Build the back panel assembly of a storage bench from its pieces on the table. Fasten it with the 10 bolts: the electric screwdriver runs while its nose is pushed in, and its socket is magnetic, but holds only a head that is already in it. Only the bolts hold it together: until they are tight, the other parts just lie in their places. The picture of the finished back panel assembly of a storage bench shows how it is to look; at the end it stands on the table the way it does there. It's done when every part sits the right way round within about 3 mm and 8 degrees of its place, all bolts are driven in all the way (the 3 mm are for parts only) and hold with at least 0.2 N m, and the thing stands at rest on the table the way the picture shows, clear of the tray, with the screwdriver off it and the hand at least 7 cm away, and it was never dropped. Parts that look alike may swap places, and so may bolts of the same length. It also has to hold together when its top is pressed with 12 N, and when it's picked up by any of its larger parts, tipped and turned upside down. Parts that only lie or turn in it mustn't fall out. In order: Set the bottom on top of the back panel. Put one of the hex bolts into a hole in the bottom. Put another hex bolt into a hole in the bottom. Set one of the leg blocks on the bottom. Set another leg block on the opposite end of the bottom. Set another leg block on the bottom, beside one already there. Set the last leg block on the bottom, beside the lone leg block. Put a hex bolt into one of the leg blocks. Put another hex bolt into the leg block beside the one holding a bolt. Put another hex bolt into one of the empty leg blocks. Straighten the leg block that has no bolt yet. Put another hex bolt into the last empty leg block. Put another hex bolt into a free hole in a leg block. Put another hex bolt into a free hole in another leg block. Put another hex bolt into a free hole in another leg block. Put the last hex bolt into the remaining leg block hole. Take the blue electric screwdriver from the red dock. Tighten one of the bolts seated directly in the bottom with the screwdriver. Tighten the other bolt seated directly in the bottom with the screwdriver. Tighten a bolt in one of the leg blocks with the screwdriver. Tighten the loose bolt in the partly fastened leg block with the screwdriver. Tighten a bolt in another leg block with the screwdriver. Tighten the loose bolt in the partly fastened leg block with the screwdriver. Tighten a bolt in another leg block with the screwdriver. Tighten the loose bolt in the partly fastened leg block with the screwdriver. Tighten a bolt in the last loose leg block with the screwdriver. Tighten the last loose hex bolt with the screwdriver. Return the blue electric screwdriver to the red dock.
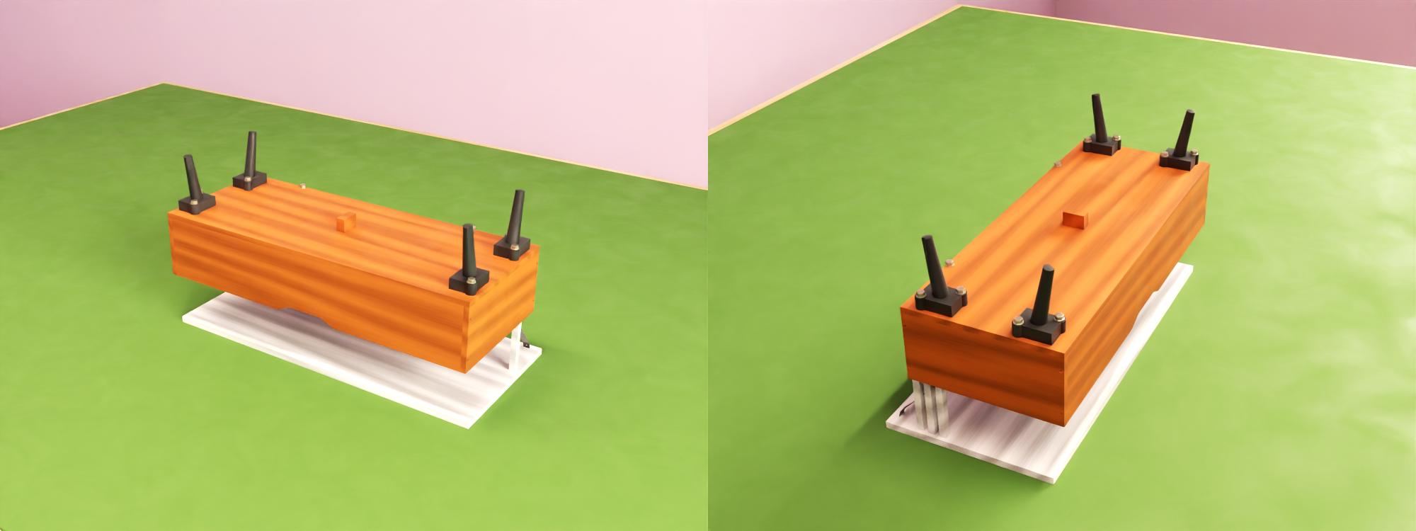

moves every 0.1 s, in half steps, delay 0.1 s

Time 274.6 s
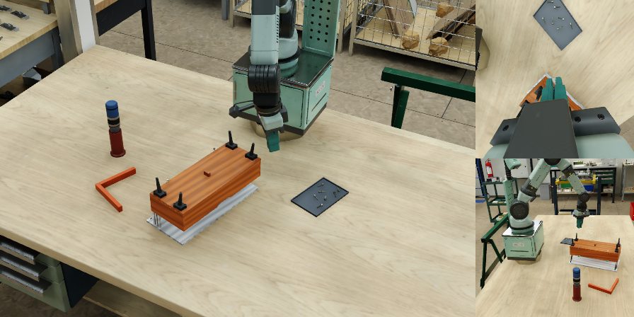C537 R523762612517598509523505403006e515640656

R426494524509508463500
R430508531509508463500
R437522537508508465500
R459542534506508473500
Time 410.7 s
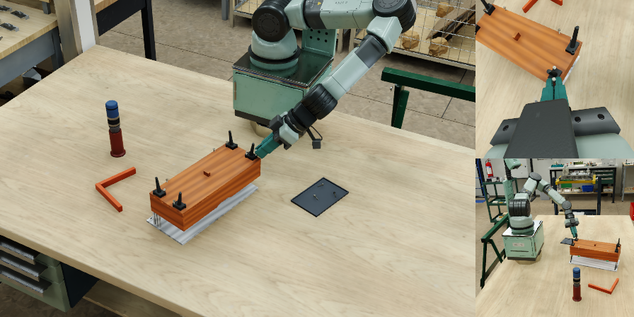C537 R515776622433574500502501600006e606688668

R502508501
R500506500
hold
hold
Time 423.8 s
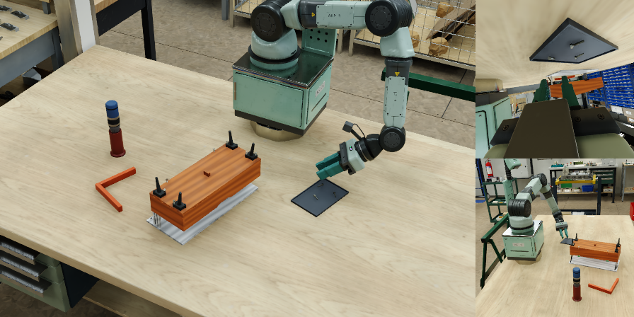C537 R559795626417555499501500400028e601689660

R505506497499462502500
R505508497499462502500
R505508497499462502500
R504506499499466502500
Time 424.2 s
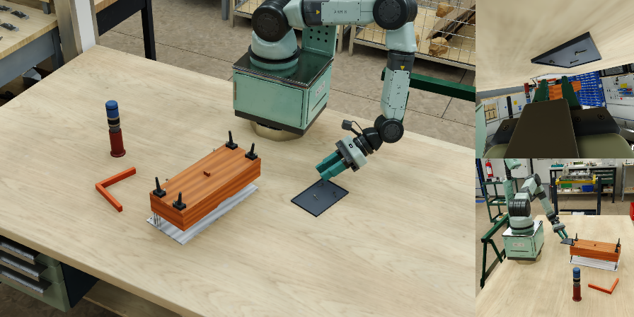C537 R560797626420554475530500405028e607689671

R504506499499472502500
R504504499500484500500
R502500501500494500500
hold
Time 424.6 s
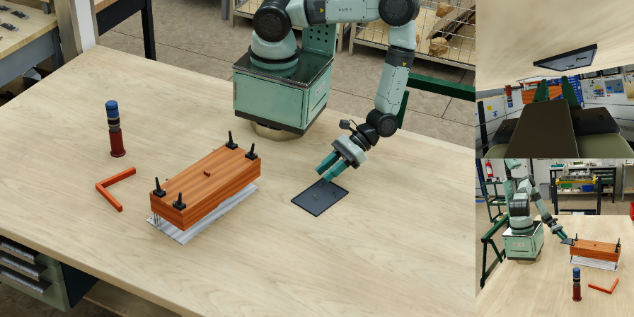C537 R561798626426553459548500412028e612692680

hold
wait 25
R500500500500500500483
R500506500
R500516500
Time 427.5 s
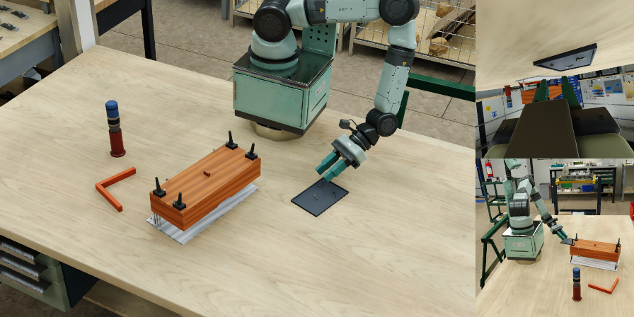C537 R561798626426553459549500413021e612691680

R502520501
R502520499
R501516498
R500512500
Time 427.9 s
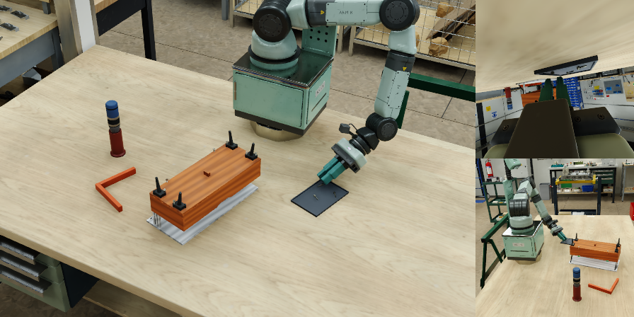C537 R561802625426553459548500413011e613695680

R500508500
R500508500
R500508500
R500508500
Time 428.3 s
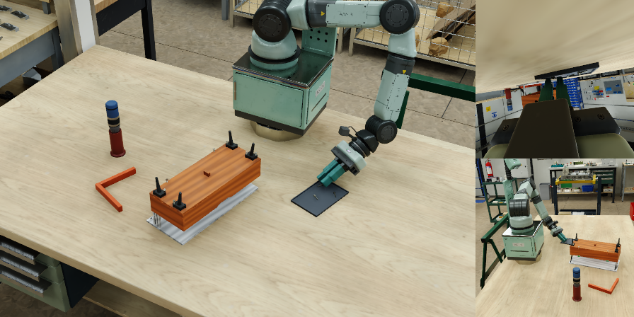C537 R561804625426553459549500413011e613697679

R498506499
hold
R500502500500500500489
hold
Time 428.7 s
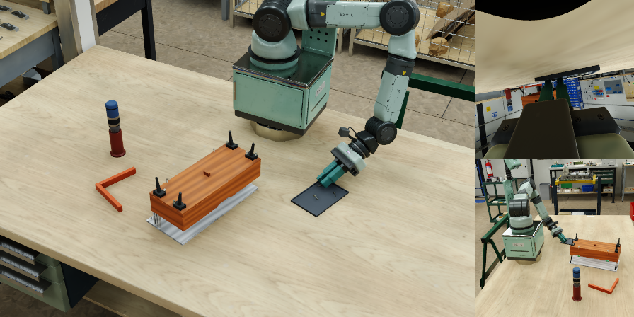C537 R561805625426553459548500413011e613698679

hold
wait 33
R498492501
R490470499501500498500
R474450490502502494500
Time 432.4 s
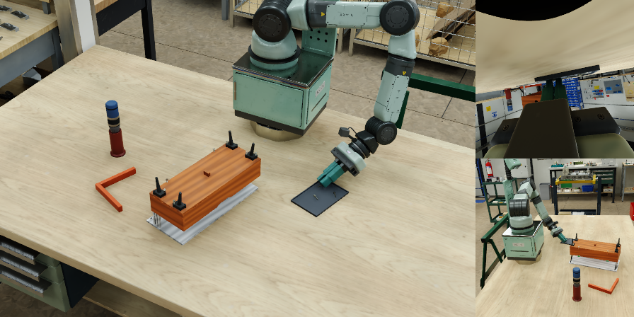C537 R561804625426553459548500413006e613698679

R452440479506504487500
R435442472510506482500
R426444468513510477500
R421446464512512472500
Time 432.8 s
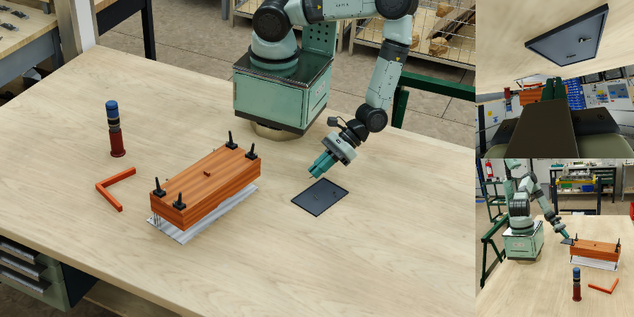C537 R552793622430561463546499411006e607683675

R422448462513510470500
R420452460513510470500
R419460457510512472500
R418462455511512470500
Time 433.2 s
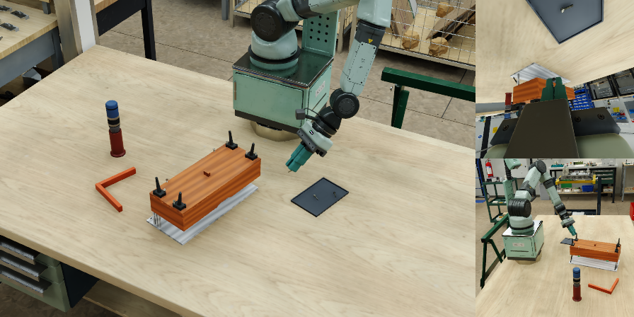C537 R535782614442577475539499408006e586663660

R423462458511510470500e335430453
R420460460509510469500e339442473
R418462461507510469500e346456485
R417466463509510469500e354472494
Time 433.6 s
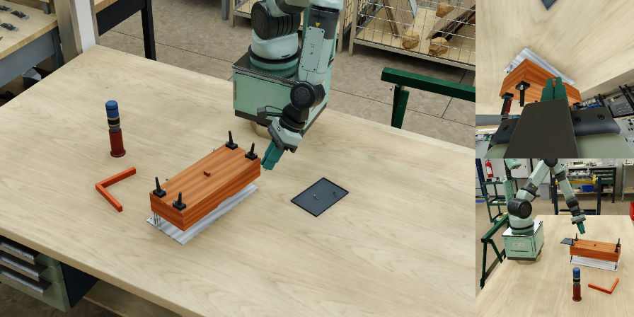C537 R517773604459590485531498405006e552648650

R413468462509512469500e357486497
R413472464507510469500
R406472466505510468500
R405474469505510468500
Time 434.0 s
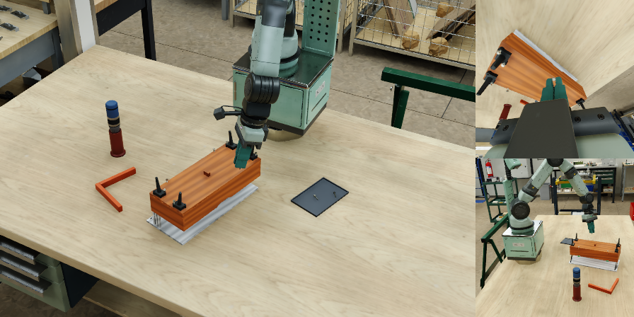C537 R499766596479598493522498403006e521644649

R404474471505512468500
R407478474503512468500
R403480475503512468500
R405484476503510468500
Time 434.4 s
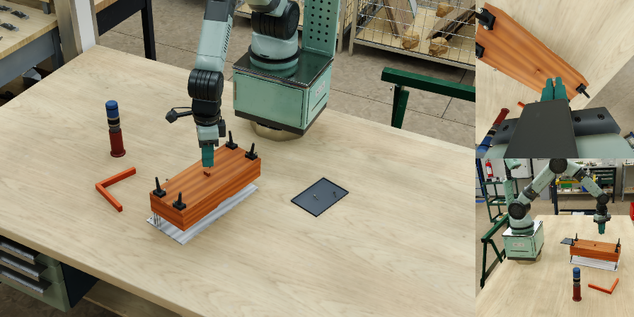C537 R479760590503600497513497401006e495650652

R404486478501510467500
R404490480501512469500
R405492482500512471500
R405504484500510473500
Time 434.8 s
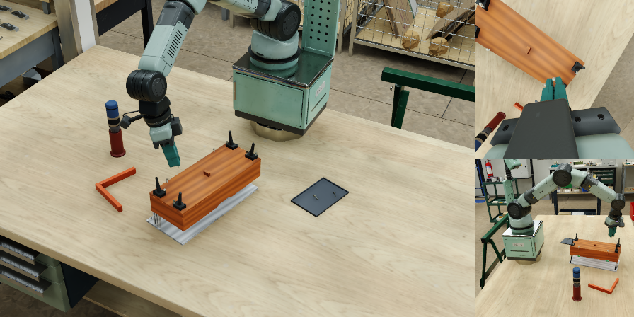C537 R458757585526597498505496400006e476664652

R412524486500508479500
R440546491502504488500
R485562495
R516564494
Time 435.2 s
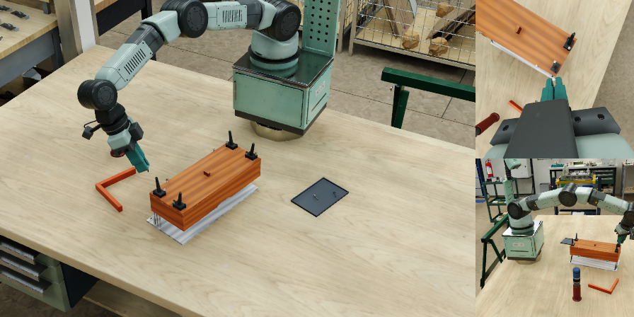C537 R440761583541591496498496400006e464689648

R522556496
R514534496
R507516498
hold
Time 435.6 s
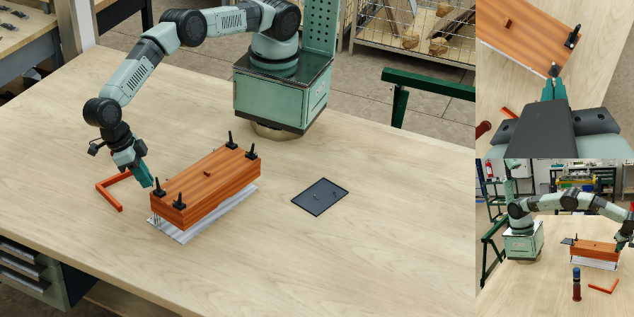C537 R443772582541591496498497400006e464692647

hold
hold
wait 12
R502506501
R504510501
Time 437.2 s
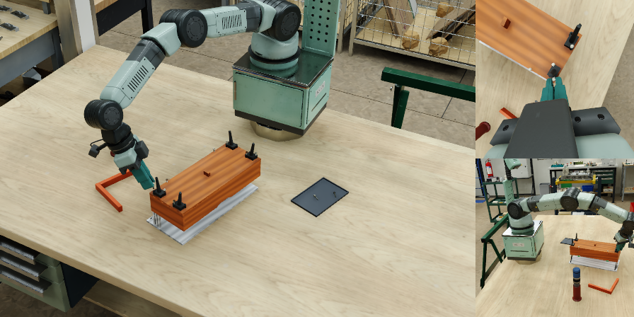C537 R444772582541591496498497400006e464692647

R504510501
hold
R500504500
hold
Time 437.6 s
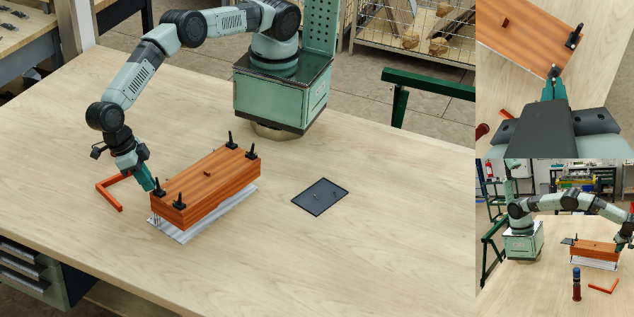C537 R444774582541591496498497400006e464692647

R498502499
R498502499
R500502500
hold
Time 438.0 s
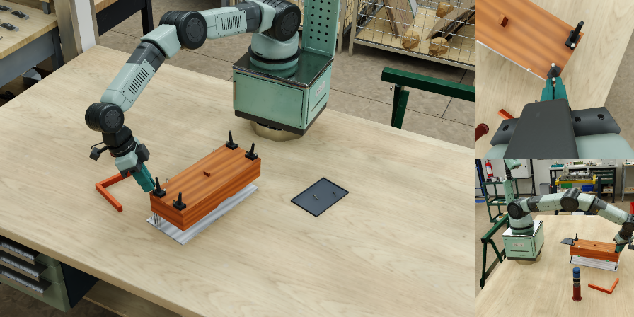C537 R444775582541591496498497400006e464693647

R500500500
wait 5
R500502500
R500504500
R500508500
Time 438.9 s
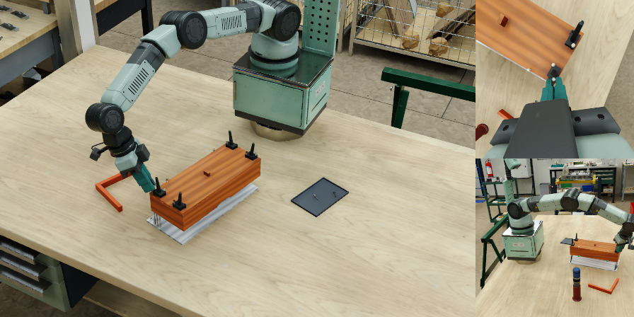C537 R444775582541591496498497400006e464693647

R500508500
R500508500
hold
hold
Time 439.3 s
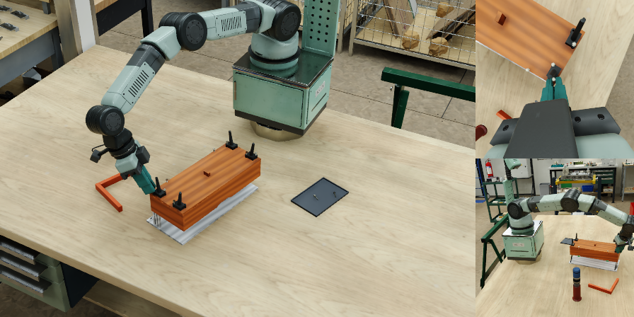C537 R444777582541591496498497400006e464694647

hold
hold
hold
hold
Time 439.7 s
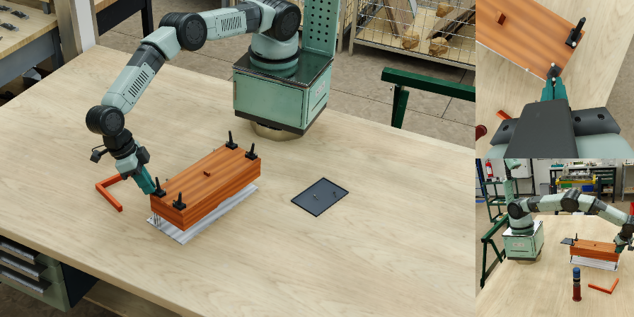C537 R444777582541591496498497400006e464694647

R500500500500500500515
R500500500500500500505
hold
hold
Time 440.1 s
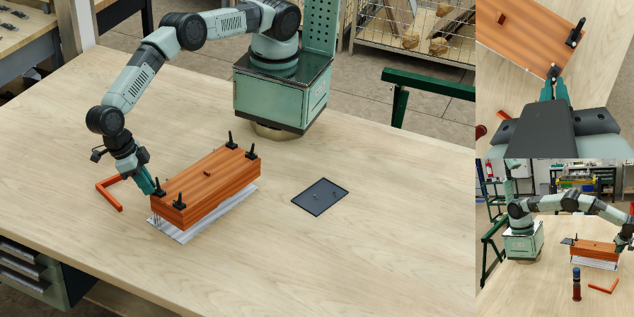C537 R444777582541591496498497400011e464694647

hold
hold
hold
hold
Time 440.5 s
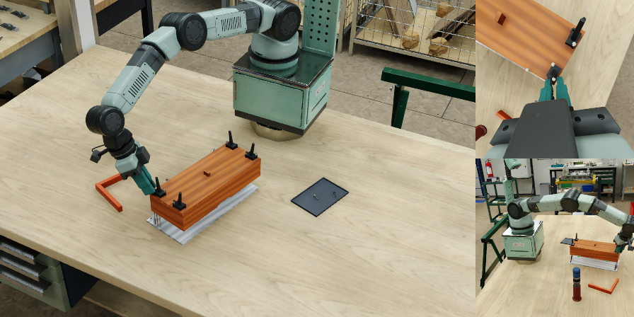C537 R444777582541591496498497400011e464694647

hold
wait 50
R500494500
R496472499
R492448498500500500517
